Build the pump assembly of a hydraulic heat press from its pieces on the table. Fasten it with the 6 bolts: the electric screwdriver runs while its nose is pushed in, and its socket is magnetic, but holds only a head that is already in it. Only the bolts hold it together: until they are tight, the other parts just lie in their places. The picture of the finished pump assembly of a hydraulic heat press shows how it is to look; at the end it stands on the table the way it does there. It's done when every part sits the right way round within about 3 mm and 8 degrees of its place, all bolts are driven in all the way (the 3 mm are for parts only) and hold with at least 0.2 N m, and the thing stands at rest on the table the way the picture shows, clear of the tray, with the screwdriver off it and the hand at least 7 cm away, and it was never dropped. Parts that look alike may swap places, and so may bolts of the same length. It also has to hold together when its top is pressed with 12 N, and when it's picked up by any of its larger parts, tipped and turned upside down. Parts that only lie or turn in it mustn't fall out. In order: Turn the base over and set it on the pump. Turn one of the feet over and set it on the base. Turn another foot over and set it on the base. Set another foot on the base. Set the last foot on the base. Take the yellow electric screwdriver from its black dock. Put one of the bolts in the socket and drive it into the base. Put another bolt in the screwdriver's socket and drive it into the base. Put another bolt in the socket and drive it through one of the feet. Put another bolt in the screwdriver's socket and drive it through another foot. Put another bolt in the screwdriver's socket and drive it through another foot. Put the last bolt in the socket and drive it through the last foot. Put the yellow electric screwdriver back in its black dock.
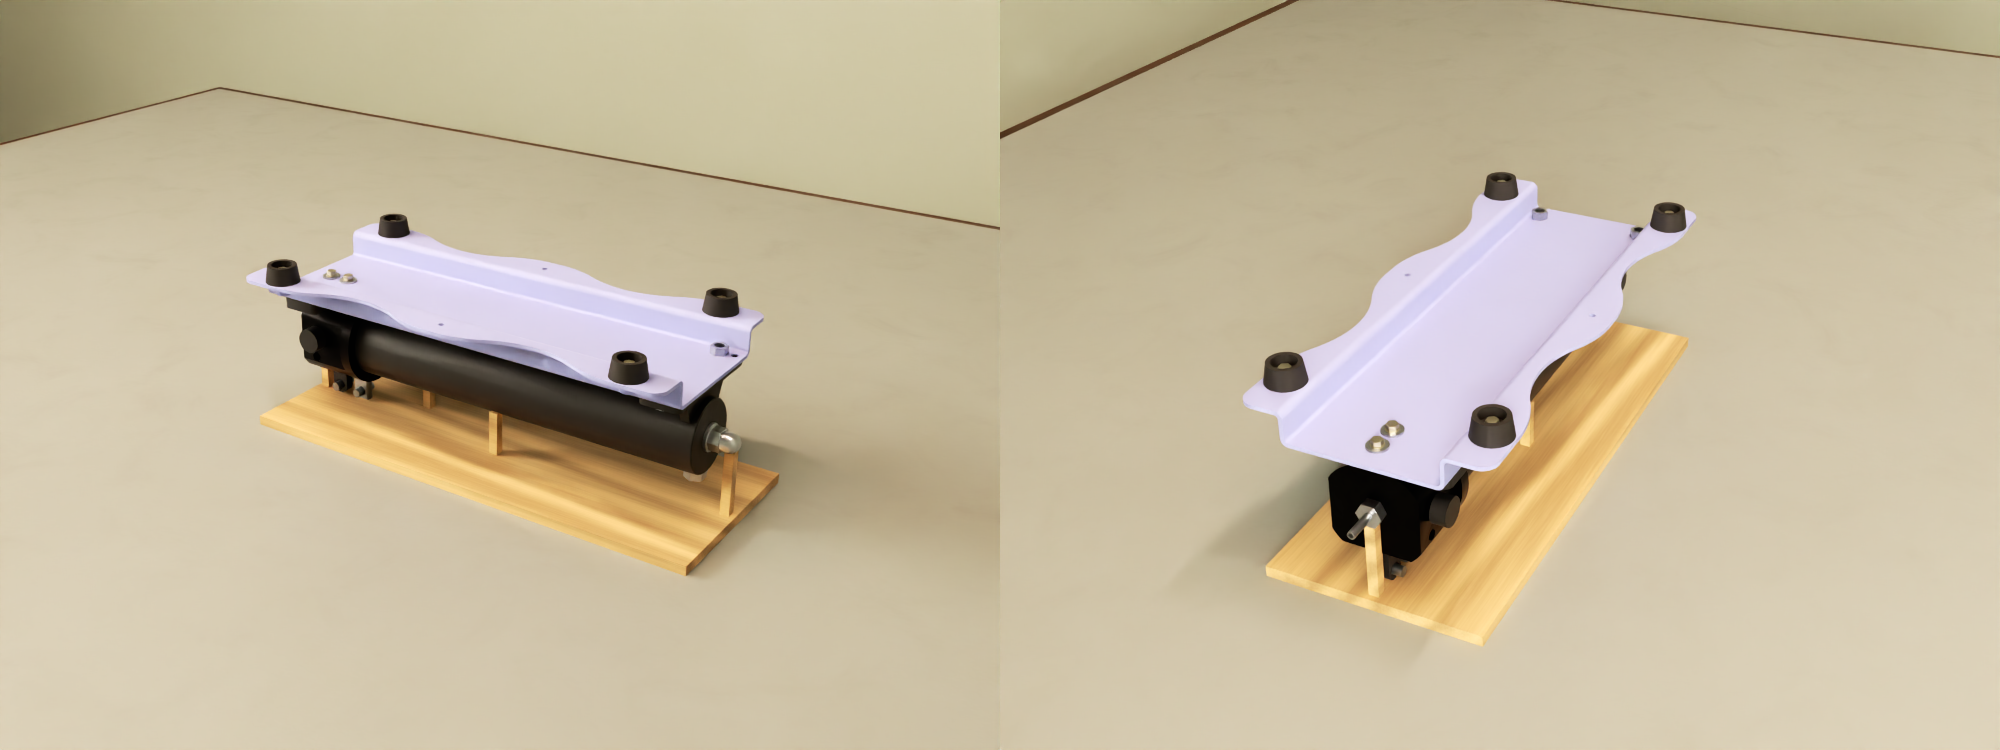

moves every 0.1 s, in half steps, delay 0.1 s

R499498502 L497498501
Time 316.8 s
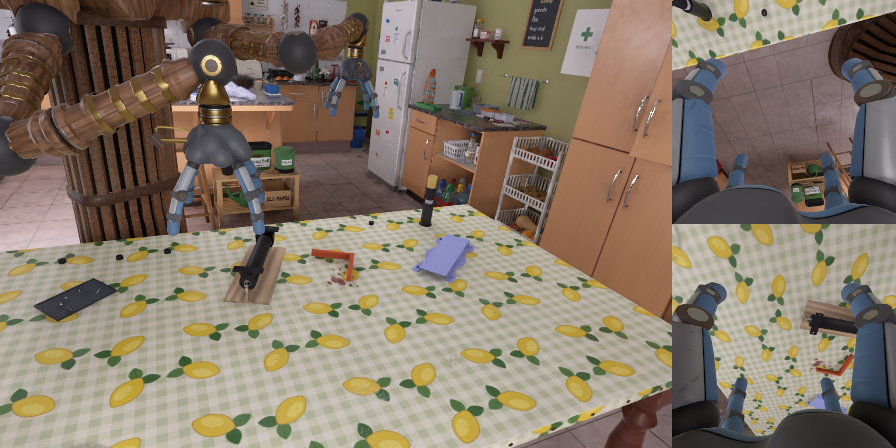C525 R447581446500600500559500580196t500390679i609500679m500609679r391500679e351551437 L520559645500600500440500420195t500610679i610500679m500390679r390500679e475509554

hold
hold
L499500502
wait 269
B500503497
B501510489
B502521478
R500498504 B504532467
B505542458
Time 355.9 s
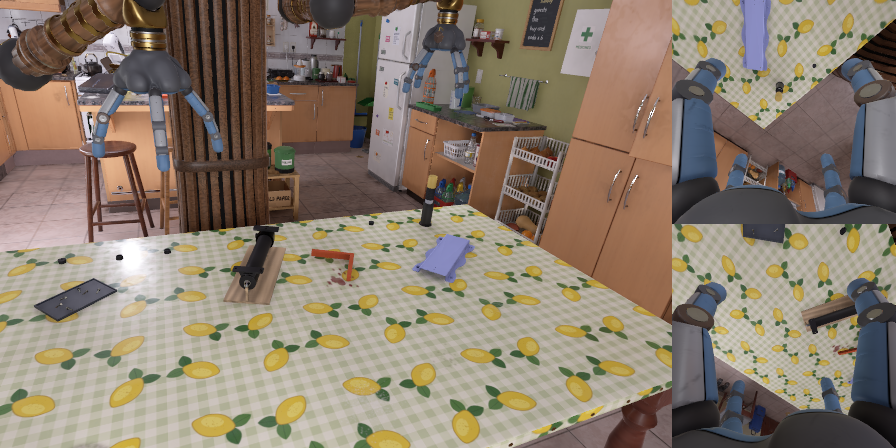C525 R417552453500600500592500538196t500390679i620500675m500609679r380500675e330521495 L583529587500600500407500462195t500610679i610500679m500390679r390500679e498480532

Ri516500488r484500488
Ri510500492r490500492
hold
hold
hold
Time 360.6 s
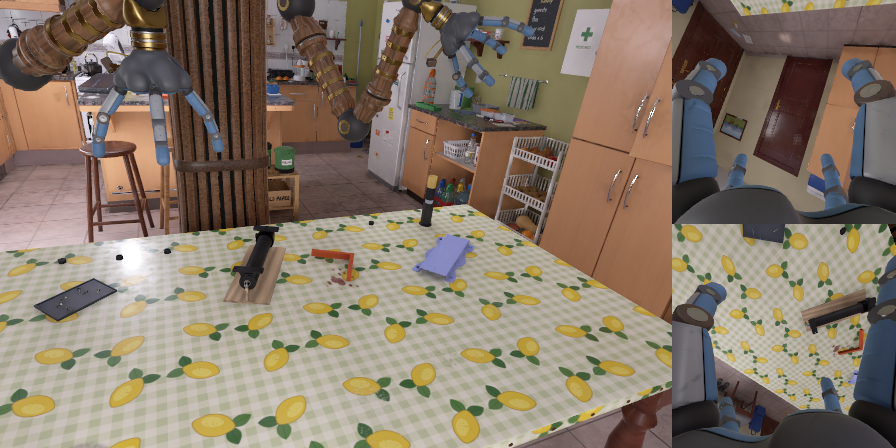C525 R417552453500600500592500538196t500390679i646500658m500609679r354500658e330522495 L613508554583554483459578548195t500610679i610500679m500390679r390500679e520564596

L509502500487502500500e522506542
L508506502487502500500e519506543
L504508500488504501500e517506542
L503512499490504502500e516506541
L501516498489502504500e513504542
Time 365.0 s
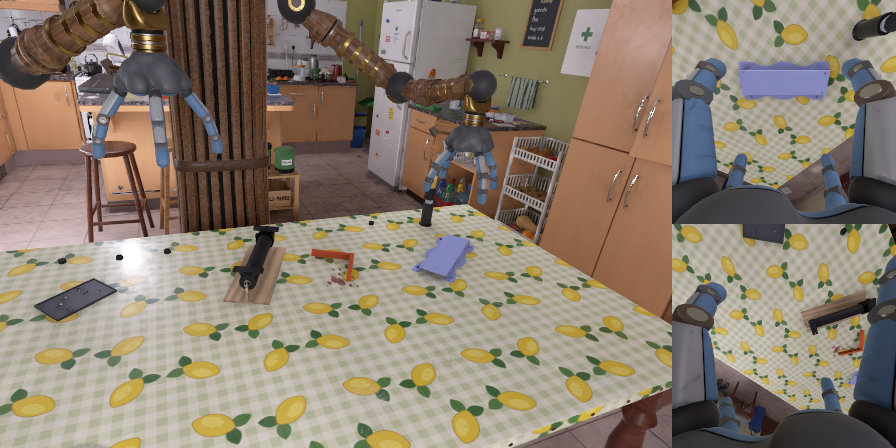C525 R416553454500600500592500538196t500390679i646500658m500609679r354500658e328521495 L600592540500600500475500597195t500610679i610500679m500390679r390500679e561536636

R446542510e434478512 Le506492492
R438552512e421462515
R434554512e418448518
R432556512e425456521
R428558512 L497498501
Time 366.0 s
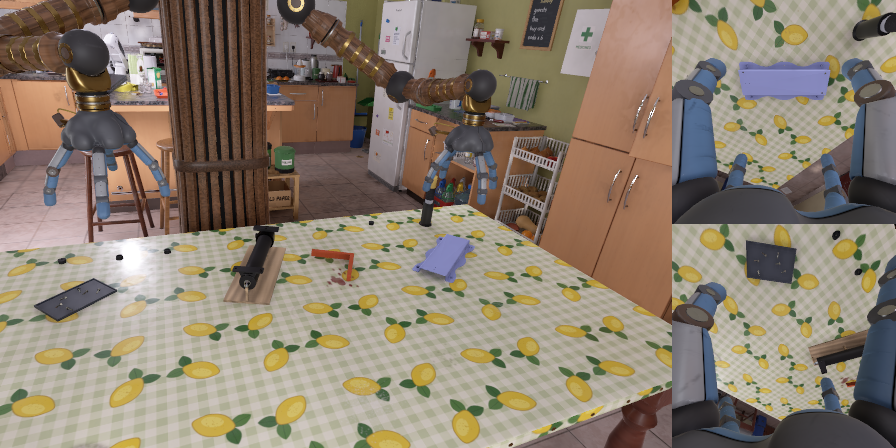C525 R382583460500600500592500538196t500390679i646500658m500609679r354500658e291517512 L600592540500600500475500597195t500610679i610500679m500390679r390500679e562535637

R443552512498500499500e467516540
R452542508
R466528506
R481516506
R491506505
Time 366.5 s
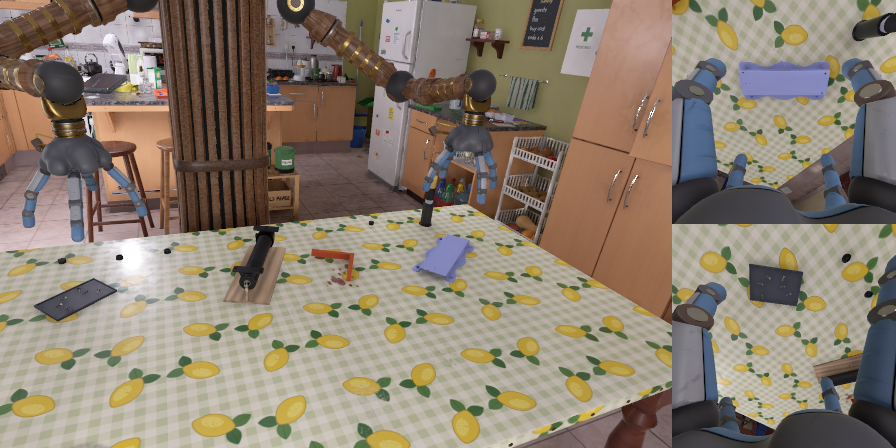C525 R368596462501600500592499538196t500390679i646500658m500609679r354500658e282521523 L600592540500600500475500597195t500610679i610500679m500390679r390500679e562535637

hold
hold
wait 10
Lt500497500i497500500m500503500r503500500
L496508503t500495500i495500500m500505500r505500500
L496520503t500493500i493500500m500507500r507500500
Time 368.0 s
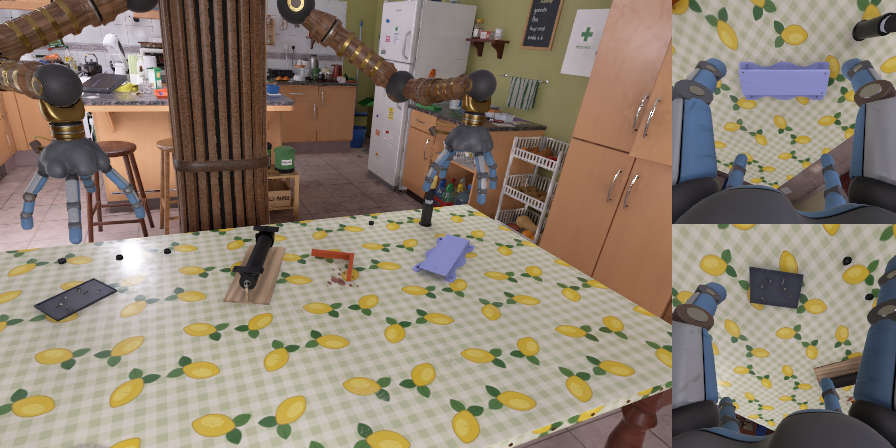C525 R367597462501600500592500538196t500390679i646500658m500609679r354500658e282522524 L600592540500600500475500597195t500609679i609500679m500391679r391500679e562535637

L498536504t500490500i490500500m500510500r510500500
L501554503t500491500i489500500m500511500r511500500
L498574499t500493500i489500500m500511500r511500500
L493588497t500494500i489500500m500511500r511500500e483524485
L492594498501500498500t500494500i489500500m500511500r511500500
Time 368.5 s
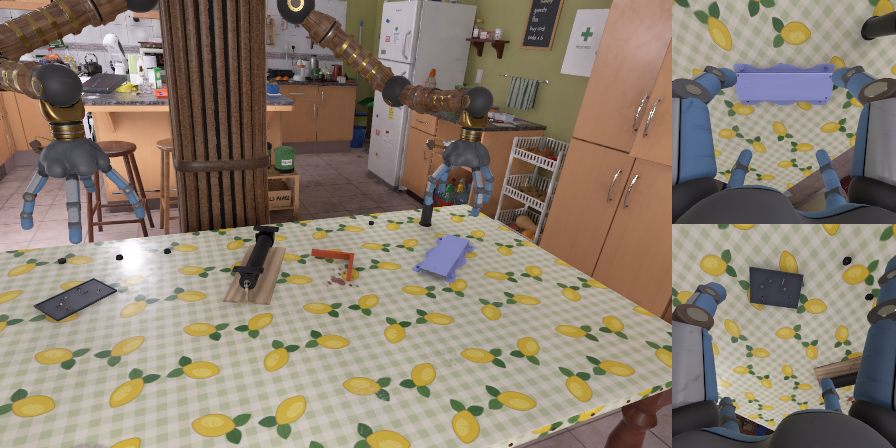C525 R367597463501600500592500538196t500390679i646500658m500609679r354500658e282522524 L599605540499600500475500597169t500595679i593500679m500407679r407500679e558540636

L492596498t500494500i490500500m500510500r510500500
L494592499t500493500i496500500m500504500r504500500
L496582500t500492500i497500500m500503500r503500500
L499566502t500501500i495500500m500505500r505500500e488512483
L500552504t500490501i477500499m500523499r523500499
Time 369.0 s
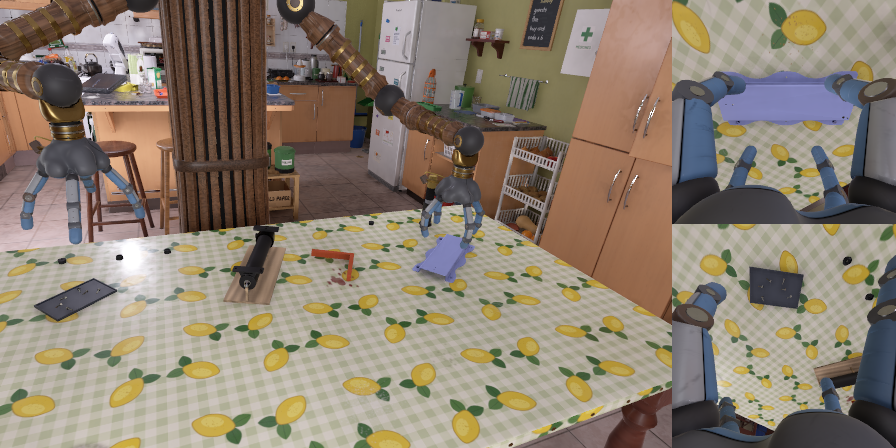C525 R367597462501600500592500538196t500390679i646500658m500609679r354500658e282522524 L598631539499600501475499597146t500584679i582500679m500418679r418500679e552548631

L505542504t500475498i460500494m500540494r540500494
L503540504t500497499i506500500m500494500r494500500
L501534503
L498528504
L498522504
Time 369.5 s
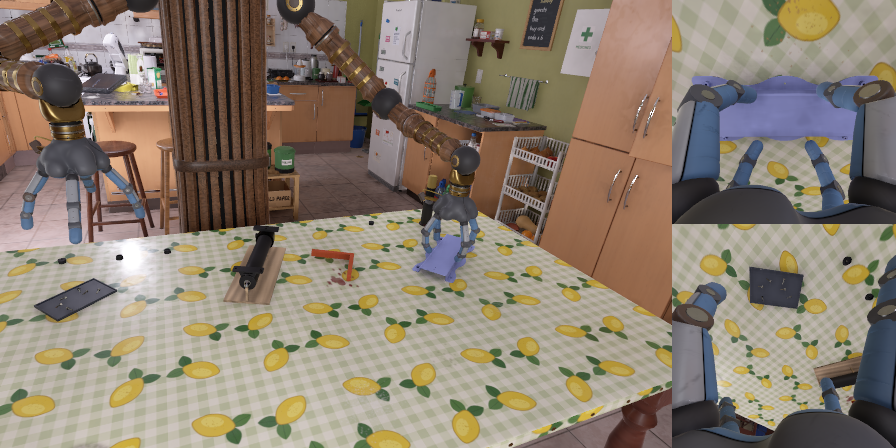C525 R367597462501600500592500538196t500390679i646500658m500609679r354500658e282522524 L599644540500600501475499597127t500576679i571500679m500429679r429500679e550550628

L501516503
L501506503
hold
L499498502t500496500i498500500m500502500r502500500
Lt500494500i495500500m500505500r505500500
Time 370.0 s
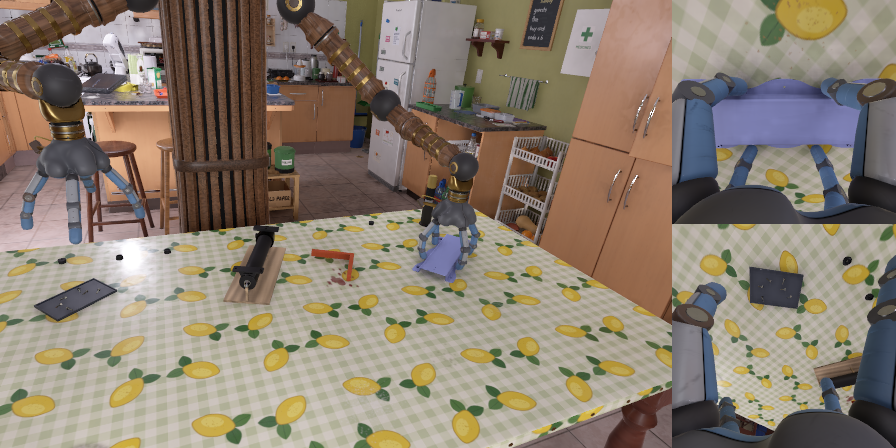C525 R367597462501600500592500538196t500390679i646500658m500609679r354500658e282522524 L599648540500600500475500597139t500580679i579500679m500421679r421500679e549551627

hold
Lt500495500i495500500m500505500r505500500
Lt500496500i495500500m500505500r505500500
Li495500500m500505500r505500500
Lt500488499i481500498m500519498r519500498
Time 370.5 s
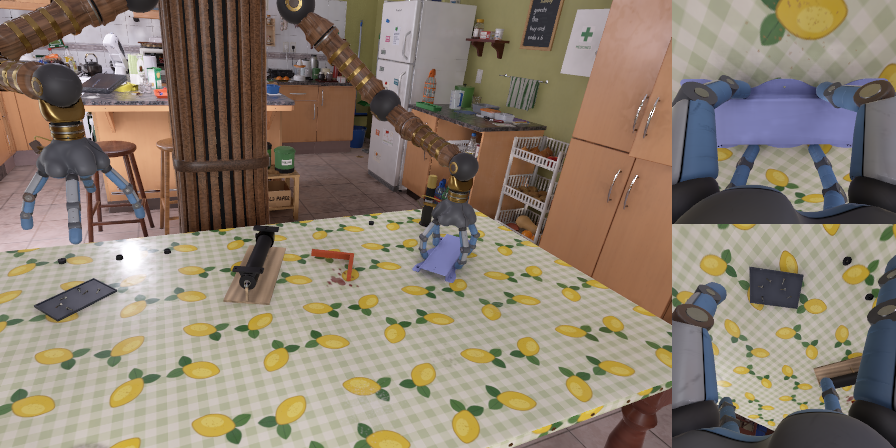C525 R367597462501600500592499538196t500390679i646500658m500609679r354500658e282522524 L599648540500600500475500597125t500572679i573500679m500427679r427500679e549551627

Lt500482498i473500496m500526496r526500496
Lt500487498i482499497m501517497r517501497
Lt500493499i491497499m503508499r508503499
Lt500496500i496495500m504504500r503505500
L500502500t500498500i499495500m505501500r500505500
L500506500t500499500i500495500m505499500r499506500
L499508502t500499500i501495500m504497500r497504500
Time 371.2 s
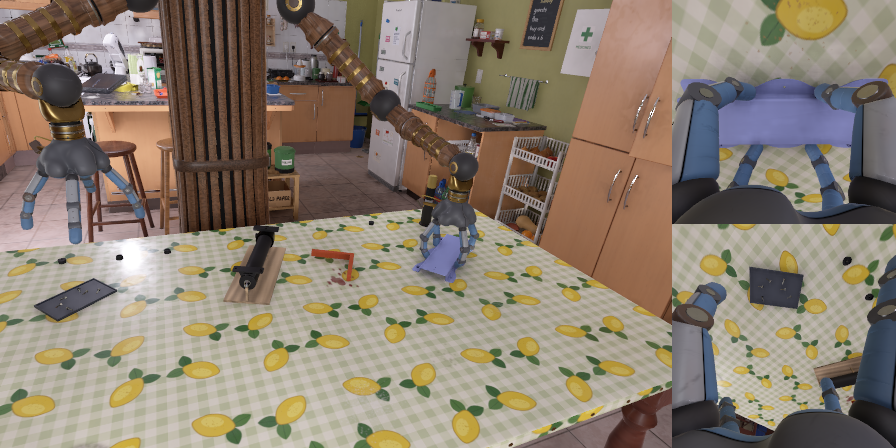C525 R367597462501600500592499538196t500390679i646500658m500609679r354500658e282522524 L599648540500600500475500597117t500570679i567502679m498434679r434498679e549551627

L496510503t499500500i501496500r497503500
Li502497500m502498500r497502500
Lt500501500m502497500
Li503498500
Lr497501500
hold
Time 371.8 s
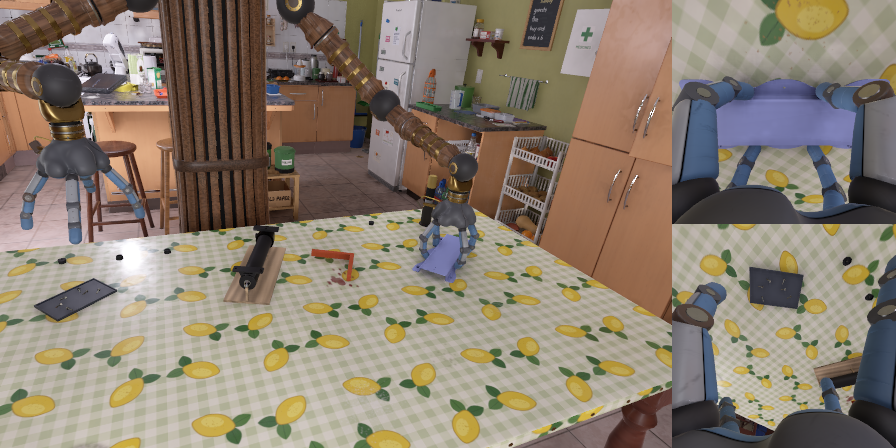C525 R367597462501600500592499538196t500390679i646500658m500609679r354500658e282522524 L599649540500600500475500597122t500572679i569501678m500430678r430500678e549551627

Lt500499500i502497501m501500501r499501501
Lt500498500i500497501m501501501r501501501
hold
L496508503m501501500
L496510503t500495500i496496500m501505500r505501500
Lt500490499i488496499m501513499r513501499
Lt500486498i481496498m501520497r521501497
Lt500486498
hold
Lr518502497
Lm503517497
hold
Lr518503498
Lm503517498
hold
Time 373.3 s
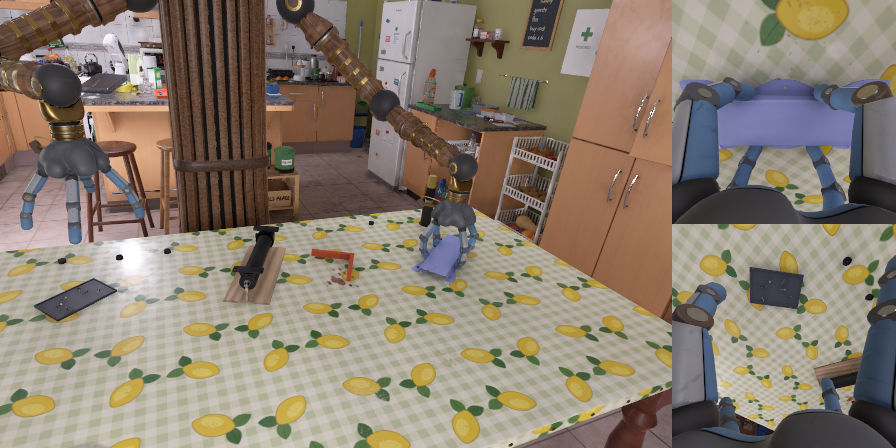C525 R367597462501600500592499538196t500390679i646500658m500609679r354500658e282522524 L599649540500600500475500597116t500568679i568501678m499433678r433500678e549551627

Li482495498
hold
hold
L498508504m504517498r518504498
L498506504
L498504504
hold
L498502504
L498500504
L498498504r518505497
Li483494497m505518497
L498496504
hold
L499494502
Lr518506497
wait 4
L499492502m506518497
hold
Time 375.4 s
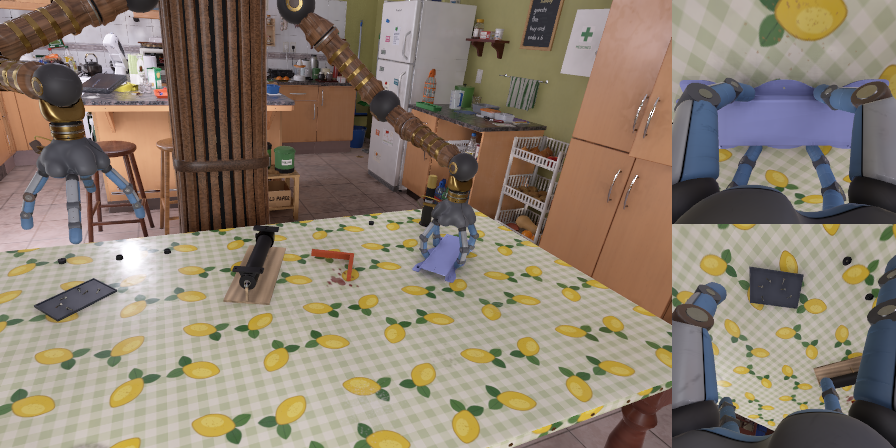C525 R367597462501600500592500538196t500390679i646500658m500609679r354500658e282522524 L599648540500600500475500597116t500568679i567501678m499433679r433499678e548551628

L501492503i483494497
Lr518507497
L499492502
L497492501i483493497
L497488501
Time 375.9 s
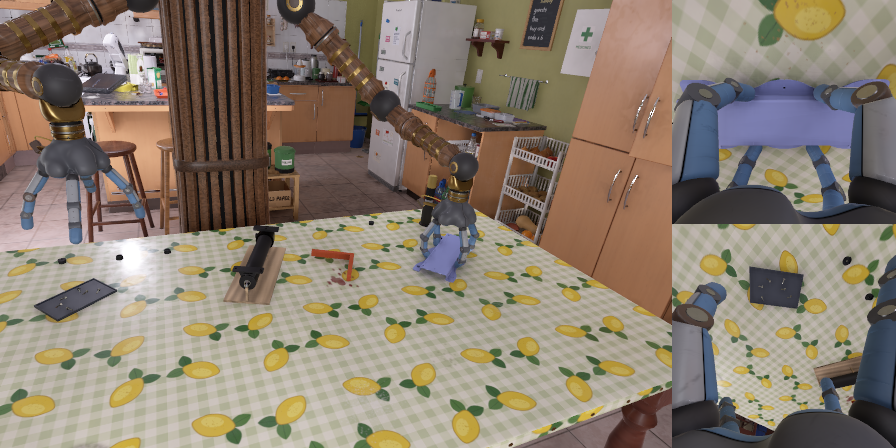C525 R367597462501600500592500538196t500390679i646500658m500609679r354500658e282522524 L599648540500600500475500597116t500568679i567501678m499433679r433500678e549551628

L497484501
L497480501
L497480501m507518497
hold
hold
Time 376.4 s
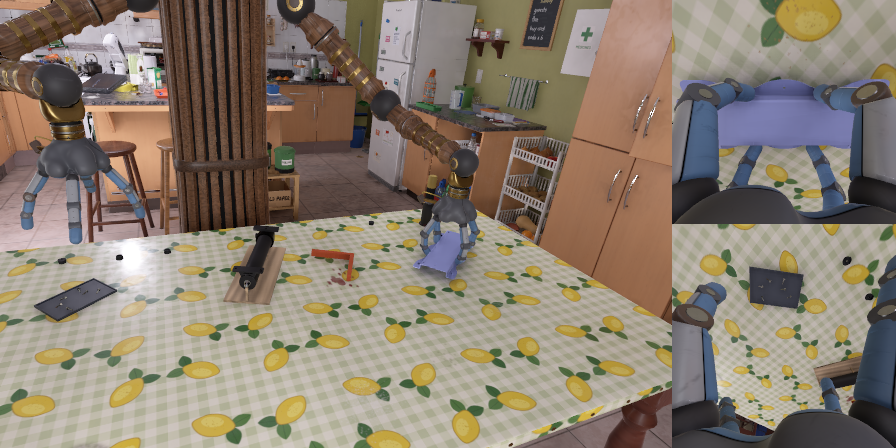C525 R367597462501600500592500538196t500390679i646500658m500609679r354500658e282522524 L599645540500600500475500597116t500568679i567501678m499433679r433500678e549551629

hold
hold
Lr518508497
Li483492497
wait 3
Lt499488498m508518497
Lt499488498
L499490502t499488498
L499482502t499488498e508490497
L491474500500504500500t499488498
L471470495500512500500t499488498
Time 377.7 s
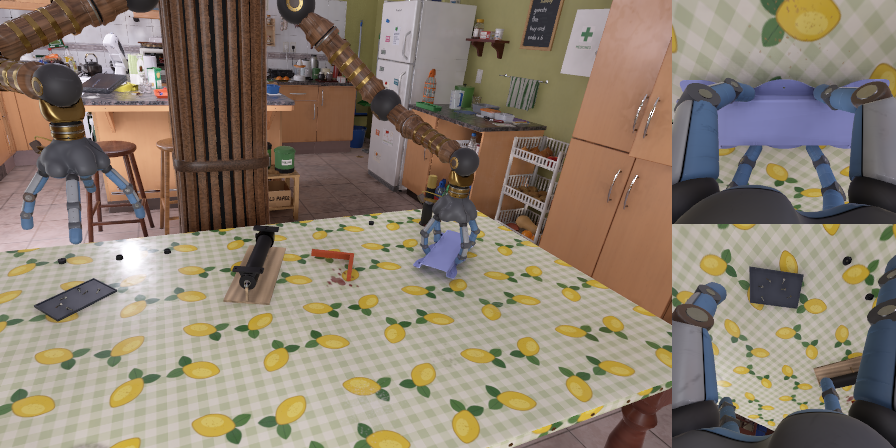C525 R367597462501600500592500538196t500390679i646500658m500609679r354500658e282522524 L599644540500600500475500597116t500568679i567500679m499433679r433500678e550550629

L451472492500522500500t499488498
L435474491500530500500t499488498
L426476488500534500500t499488498e498504508
L423480485499536502500t499488498
L424482483501536503500t499488498
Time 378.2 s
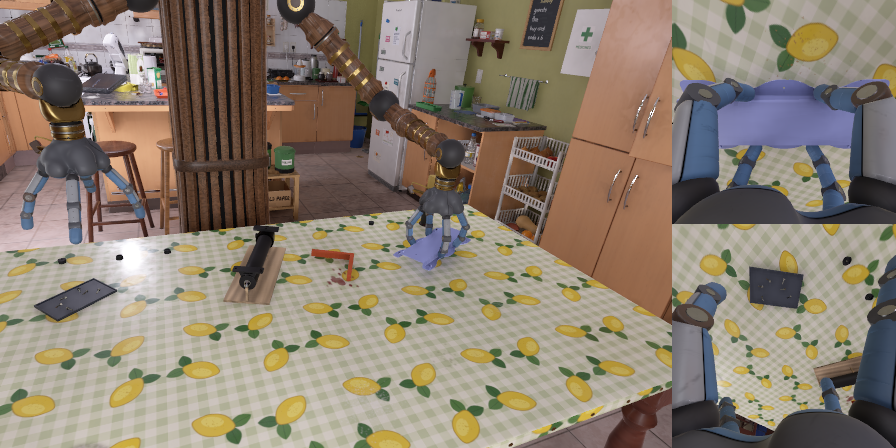C525 R367597462501600500592500538196t500390679i646500658m500609679r354500658e282522524 L585638537501600500497500600116t500568679i567500679m499433679r433500678e548552634

L424482483502536501500t499488498r518509497
L423478485500536500500t499488498i483491497m509518497e503498495
L422476487501536503500t499488498
L425476486501536503500t499488498
L424478483499536502500t499488498
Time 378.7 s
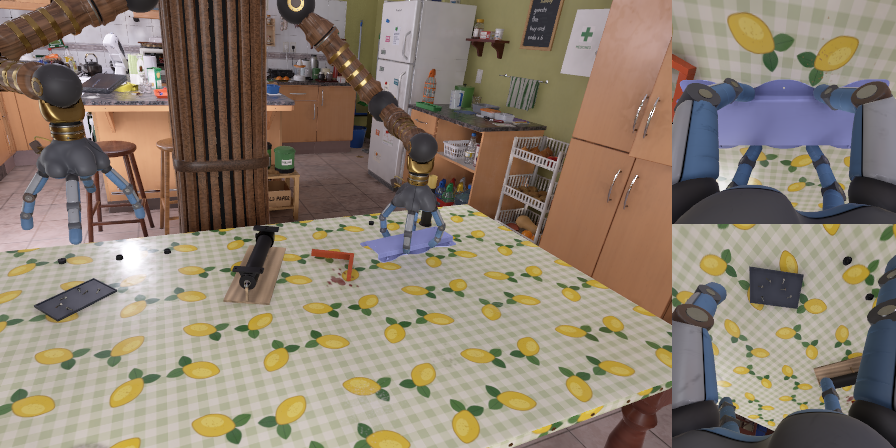C525 R367597462501600500592499538196t500390679i646500658m500609679r354500658e282522524 L564634532501600500533499595116t500568679i567500679m499433679r433500678e548553635

L425478481499536502500t499488498e506492478
L426480482501536503500t499488498
L426480484500536500500t499488498
L421482484500536500500t499488498
L420482486499536502500t499488498
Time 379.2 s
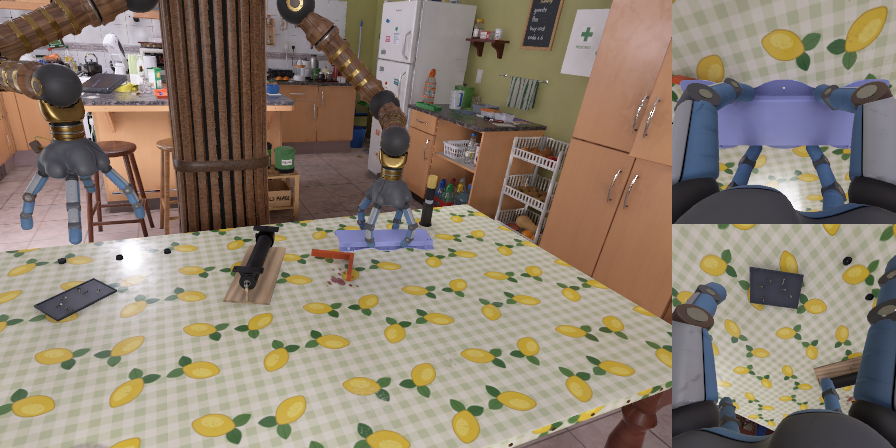C525 R367597462501600500592500538196t500390679i646500658m500609679r354500658e282522524 L543629527501600500563499577116t500568679i567500679m499433679r433500678e549552631

L422480487499534502500t499488498e503490466
L423478485501534503500t499488498
L422478482502536501500t499488498
L422478482500536500500t499488498m510518497
L422478482499536502500t499488498
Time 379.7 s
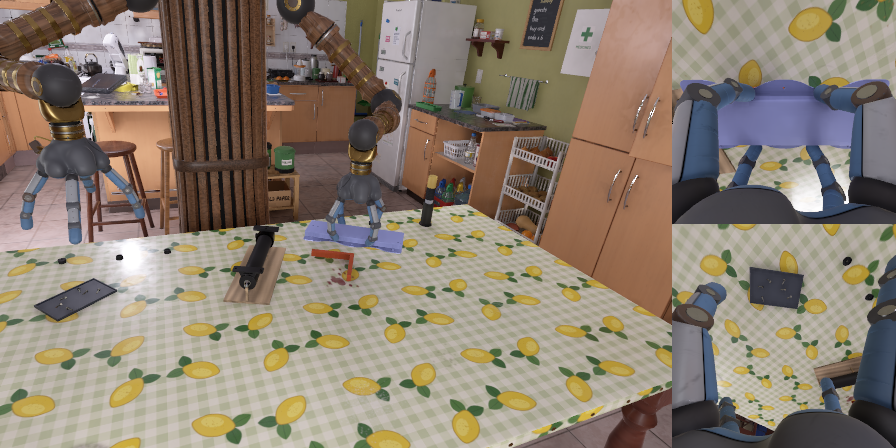C525 R367597462501600500592500538196t500390679i646500658m500609679r354500658e282522524 L521625522500600501586499551116t500568679i567500679m499433679r433500678e549550622

L426480482499536502500t499488498r518510497
L425480481499536502500t499488498i483490497
L425484481499536502500t499488498
L426490482499534502500t499488498e489486441
L426492482499534502500t499488498
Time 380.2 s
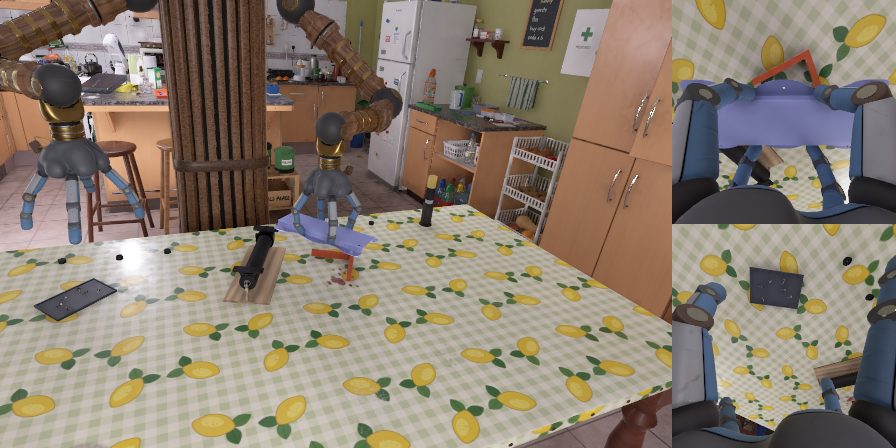C525 R367597462501600500592499538196t500390679i646500658m500609679r354500658e282522524 L500621516500600501598500517116t500568679i567500679m499433679r433500678e547547608

L426492484499536502500t499488498
L424494487499536502500t499488498
L423494489497536501500t499488498
L423492489497536501500t499488498
L426492487500536500500t499488498
